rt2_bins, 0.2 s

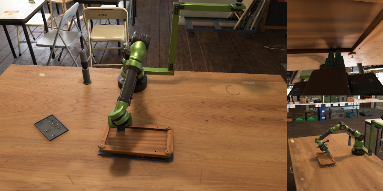R 384 -17 53, -59 -9 -80, 21 -98 -4, 7. Camera 1166 121 830, -79 -4 -61, -6 100 1

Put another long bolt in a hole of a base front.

0 128 128 128 128 128 128 197
